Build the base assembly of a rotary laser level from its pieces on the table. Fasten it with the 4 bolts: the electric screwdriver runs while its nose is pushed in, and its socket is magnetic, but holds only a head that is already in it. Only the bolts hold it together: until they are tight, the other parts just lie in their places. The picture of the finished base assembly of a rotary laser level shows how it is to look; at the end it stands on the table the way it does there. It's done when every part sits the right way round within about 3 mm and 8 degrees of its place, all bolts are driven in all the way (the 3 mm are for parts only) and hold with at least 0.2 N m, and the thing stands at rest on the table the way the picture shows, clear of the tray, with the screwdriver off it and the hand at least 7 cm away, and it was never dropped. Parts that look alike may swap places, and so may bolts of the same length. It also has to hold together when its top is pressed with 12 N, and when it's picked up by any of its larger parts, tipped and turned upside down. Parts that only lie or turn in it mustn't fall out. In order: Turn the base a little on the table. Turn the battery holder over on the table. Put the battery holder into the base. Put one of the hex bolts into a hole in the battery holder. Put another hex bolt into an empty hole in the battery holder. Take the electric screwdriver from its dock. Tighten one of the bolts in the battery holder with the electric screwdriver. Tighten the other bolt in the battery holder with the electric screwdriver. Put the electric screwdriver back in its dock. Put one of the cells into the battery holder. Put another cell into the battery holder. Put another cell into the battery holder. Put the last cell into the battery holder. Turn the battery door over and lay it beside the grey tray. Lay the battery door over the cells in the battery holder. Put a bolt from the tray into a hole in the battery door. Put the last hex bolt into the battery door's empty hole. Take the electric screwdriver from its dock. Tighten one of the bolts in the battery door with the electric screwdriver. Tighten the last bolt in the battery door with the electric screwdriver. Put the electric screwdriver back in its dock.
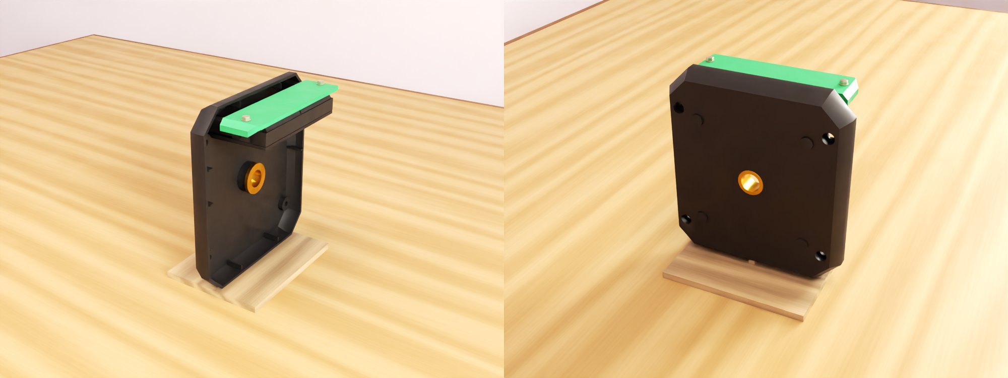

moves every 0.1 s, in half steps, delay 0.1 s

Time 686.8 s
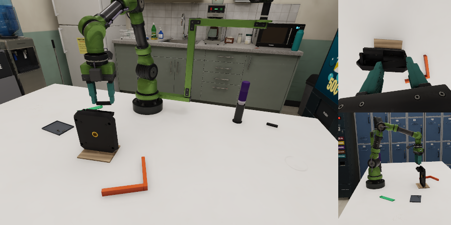C528 R443570401500600500600500503048e464490472

R454510510500528500500
R469518503502518501500
R483526496502508501500
R493526493e482506490
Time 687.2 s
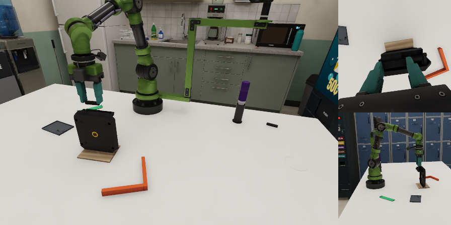C528 R434573402500600501599500485048e461491470

R497514493
hold
hold
hold
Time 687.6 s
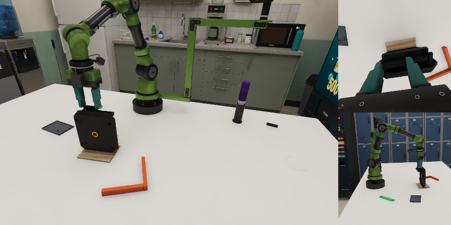C528 R434576401500600501599500485048e459492469

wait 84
R498502499499500504500
R498506496502500511500
R497508493503500514500
R497506493501500513500
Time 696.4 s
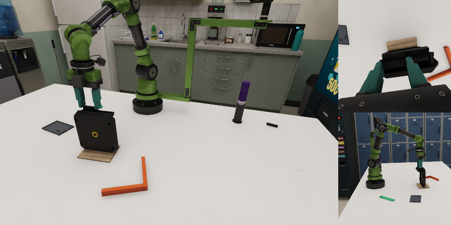C528 R433576401496600502599504485048e460492469

R499506497
R501508498501500503500
R503506499
R503502499
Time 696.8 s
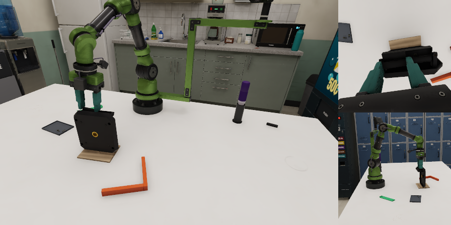C528 R433578400490600502598510485048e460492468

R503502499499500497500
R501502498498500492500
R500504500498500489500
R500504500498500489500
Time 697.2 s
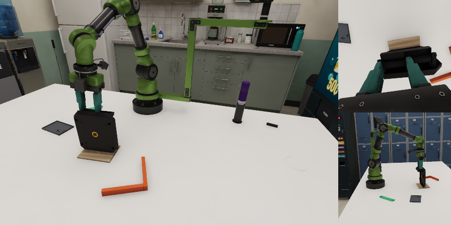C528 R434578400494600502599506485048e459492468

R500504500498500492500
R500504500
R500502500501500498500
hold
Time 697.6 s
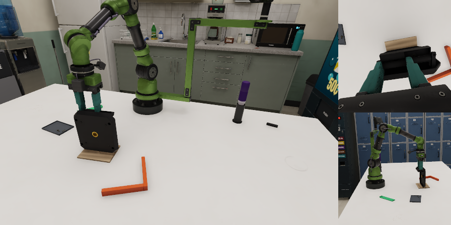C528 R434579400499600501599501485048e458492467

hold
hold
hold
hold
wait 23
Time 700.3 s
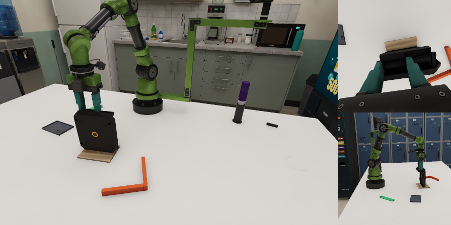C528 R434579400499600501599501485048e458493467

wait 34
R500500500498500499515
R500500500498500499506
R500500500500500500500
hold
R500500500500500500495
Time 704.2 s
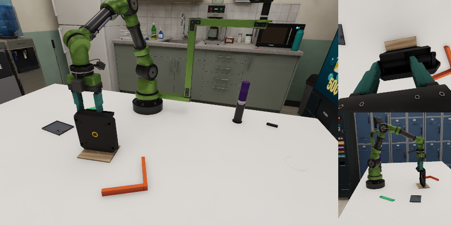C528 R434579400500600501599500485063e458493467

hold
hold
hold
R500496500500500500496
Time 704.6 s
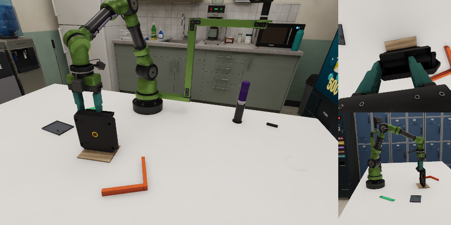C528 R434579400500600501599500485058e458493467

R500484500
R500480500
R500488500500500500506
hold
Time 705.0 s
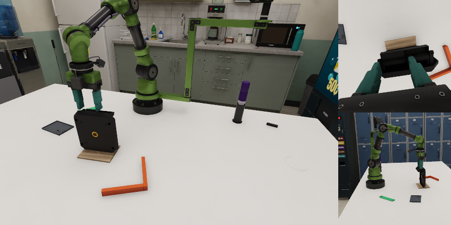C528 R434576400500600501599501485057e459492468

hold
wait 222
R500490500500498500500
R498472499498492499500
R512458496496484499500
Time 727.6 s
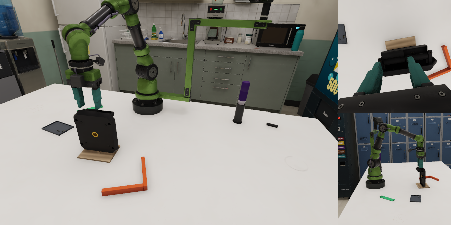C528 R434575400500600501599500486054e459492468

R540454491494476501500
R569466487496472499500
R591488484494470498500
R605502484492470497500
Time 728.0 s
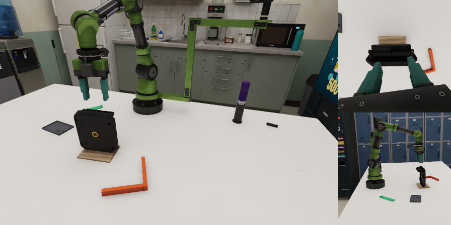C528 R447567397501600496600500507054e464490473

R609506482492470497500
R607504481494472498500
R607504481495472497500
R607502481493470496500
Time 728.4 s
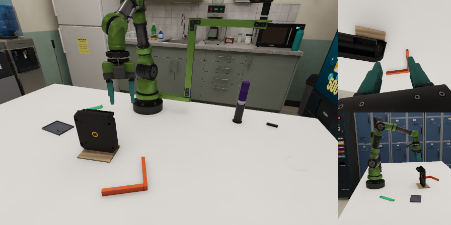C528 R468567394503600492597499526054e468490474

R608500484493470496500
R607500485493470496500
R607504485495470494500
R607510488495470494500
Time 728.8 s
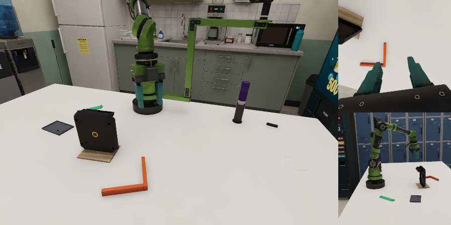C528 R494568390509599489587498550054e470491469

R607514493495470494500
R608518494495470494500
R610520498495470494500
R613522501495470494500
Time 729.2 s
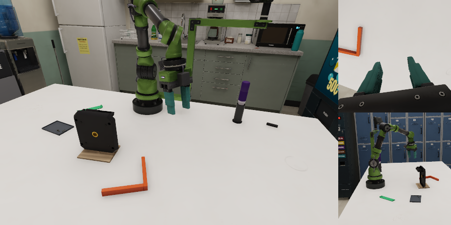C528 R515571389515598488575497566054e472492463

R609524504496470492500
R606526507497470493500
R604524507497470493500
R605526509496468492500
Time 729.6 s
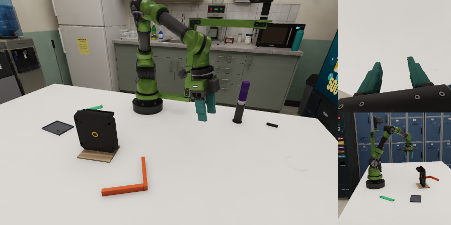C528 R539577390522597490558496581054e476497453

R605530513496468492500e532536449
R602536516498470492500
R601540518498472492500
R600544520498472492500
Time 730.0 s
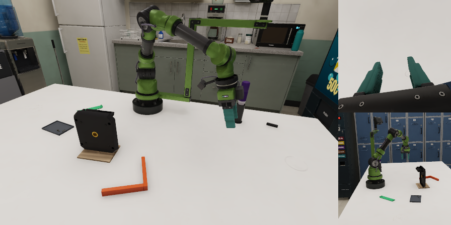C528 R561584393529596494537495593054e484505442

R599546519498470492500
R597546520498470492500
R597544525500470493500
R594540532500470493500
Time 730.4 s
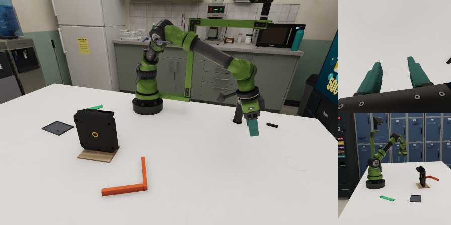C528 R583594398535594500516494599054e496516434

R588536541501468491500
R581532545500474493495
R569528544499482494500
R561522546499490497500
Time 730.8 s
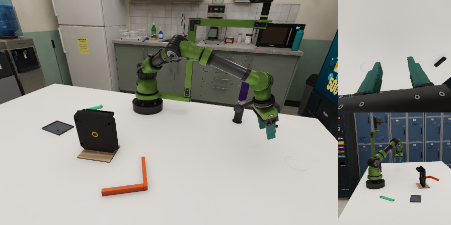C528 R602601407538592509495493600054e509528432

R555518547501496498500
R552518552501500498495
R548518557
R548516561
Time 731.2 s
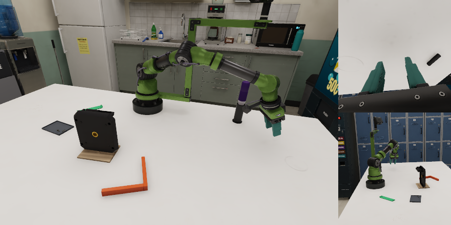C528 R615606419539592510491493599044e521534437

R545514562
R542512562e530514523
R539512563e526520515
R538512565e526524515
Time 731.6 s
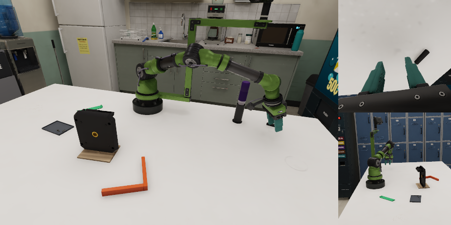C528 R623609431539592510492493599044e526536441

R538510565e526526518
R534508557
R527506542e520524513
R516504526e511524502
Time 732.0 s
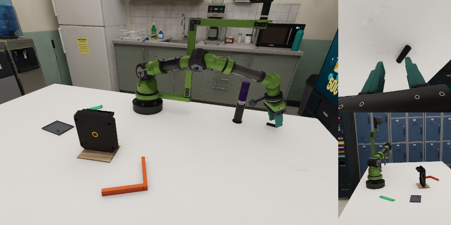C528 R631611444539592510492493599044e532541445

R508502510
R501500503
hold
hold
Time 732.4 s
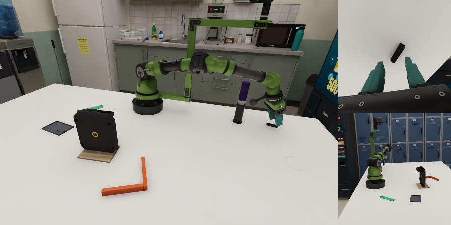C528 R632611447539592510492493599044e534544445

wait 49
R502502501
R504512508e504516498
R505520513500500500506
R507522512e504522498
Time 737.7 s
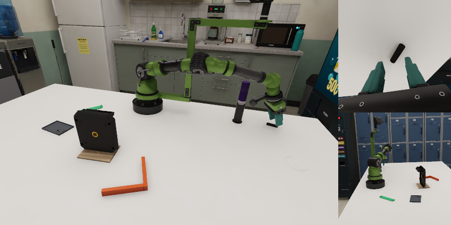C528 R633613448539592510492492599044e534546445

R505518511
R502516504
R499514502
R500510500
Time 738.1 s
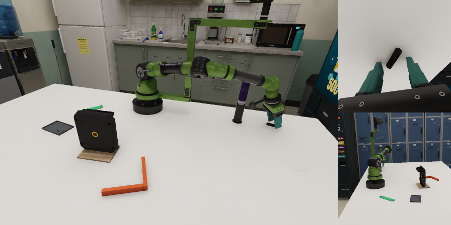C528 R634617449539592510492493599050e535549445

hold
R500500500
R500500500500500500494
hold
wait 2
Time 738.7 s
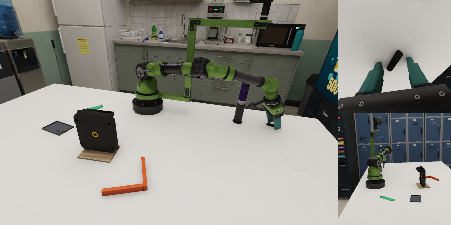C528 R634617449539592510492493599050e535549445

hold
R500500500500500500494
hold
R500500500500500500494
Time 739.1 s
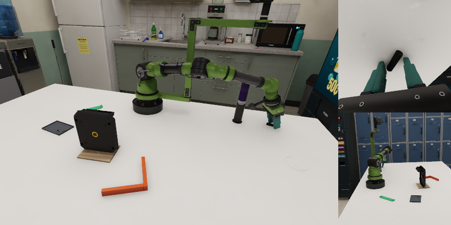C528 R634618449539592510492493599037e535549445

hold
R500500500500500500494
hold
R500500500500500500494
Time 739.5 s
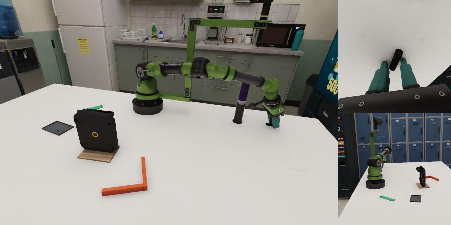C528 R634618449539592510492493599025e535549445

hold
R500500500500500500494
hold
R500500500500500500495
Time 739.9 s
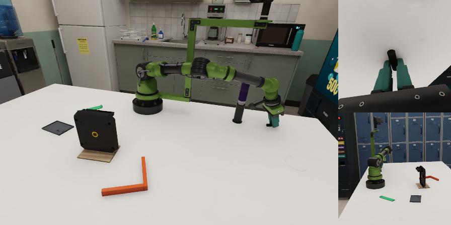C528 R634617449539592510492492599014e535549445

hold
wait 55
R500498500
R496484495
R493470486e488488489
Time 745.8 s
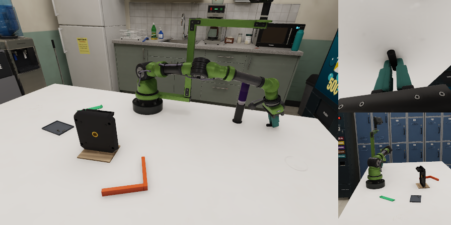C528 R634617449539592510492492599013e535549445

R476470464
R461478444
R450484427
R443488420
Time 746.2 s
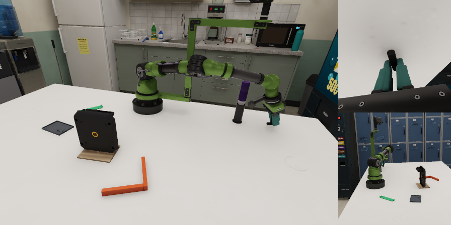C528 R629612442539591510492493599013e530545440

R440490418499506502500e444486455
R438494424499516502500
R441494434500526500500
R441496441500534500500
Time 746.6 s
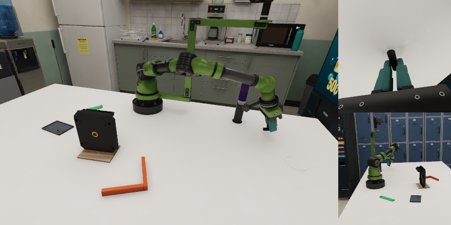C528 R614609423540592506500493600013e514540429

R443496445502538501500
R442496446502538501500
R439500447500538500500
R439500451499538502500e456472494
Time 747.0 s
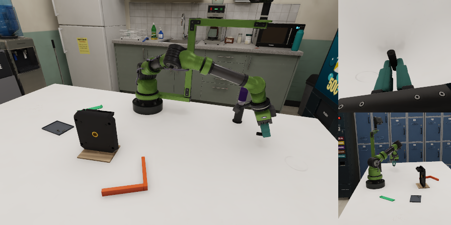C528 R603608412540592497524492597013e506534427

R439500454499536502500
R440500457500536500500
R435500461502538501500
R431500466502538501500
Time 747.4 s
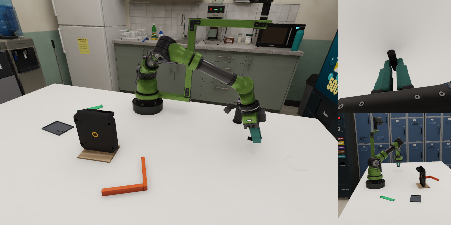C528 R588609401537592485553493584013e495526426

R429502469500538500500
R428504471499538502500
R426502474499538502500
R426500477500538500500
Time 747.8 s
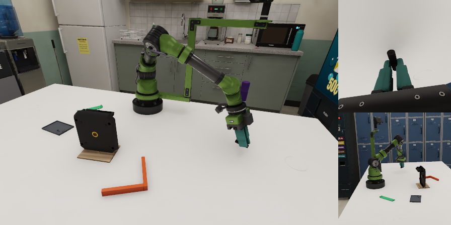C528 R573609394531592475575493566013e489518430

R424500480500538500500
R424502484500538500500e473472518
R422504486500538500500
R424506487502538501500
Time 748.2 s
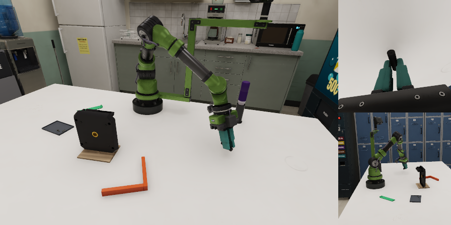C528 R556609390523591467591492542013e483512434

R421506488502538501500
R419506488500538500500
R419508491500538500500
R424508492499536502500
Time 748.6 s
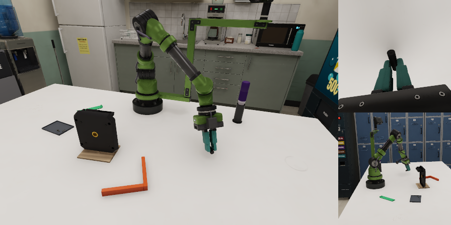C528 R539610388513592462599492515013e480507439

R436508491499532502500
R451510494500526500500
R469514496502516501500
R484518499
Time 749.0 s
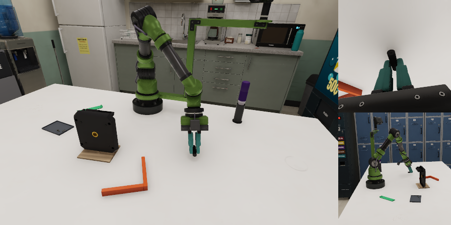C528 R526613386504592460599493493013e479505441

R494522498500502500500
R500522500e502512487
hold
R499504502
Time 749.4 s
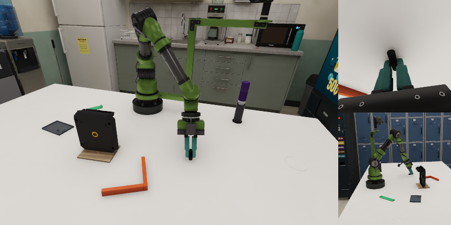C528 R525617386503592460599493491013e479507438

hold
R500500500
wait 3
R500500500500500500516
hold
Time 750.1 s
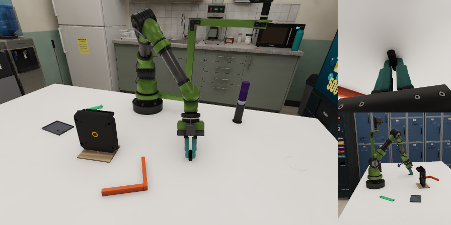C528 R525617386503592460599493491013e479507439

hold
hold
hold
hold
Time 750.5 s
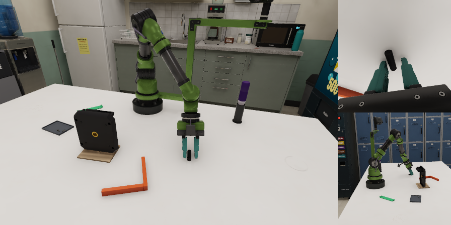C528 R525617386503592460599493491029e479507439

hold
hold
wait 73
R501488503
R501470506
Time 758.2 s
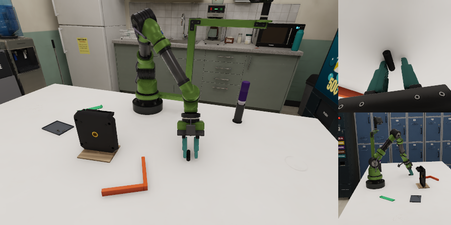C528 R525617386503592460599493491029e479507439

R499470519509500501500
R498484535521500502500
R500498553530498501500
R501506563535498502500
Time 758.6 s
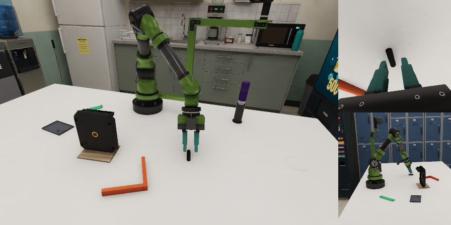C528 R524612390502594467599494490029e476505441

R499508565534498504500
R502506562532500502506
R501502549526500501500
R501502534519500501500
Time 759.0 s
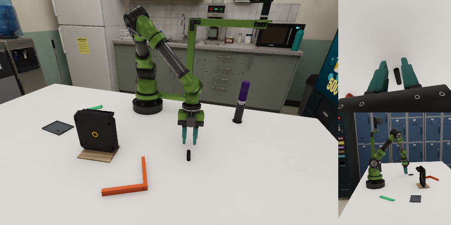C528 R525613404501600491600498491029e472506439

R501502520511498502500
R500500507
R500500500500500500500
hold
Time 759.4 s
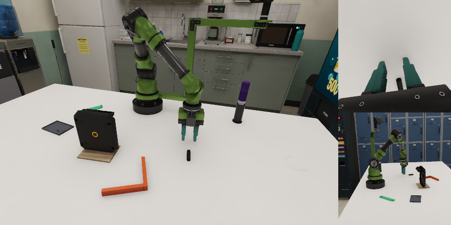C528 R525613409500600500600500491035e471507438

hold
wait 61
R499500497500504500494
R497498493500510500500
R497498486500516500500e496506495
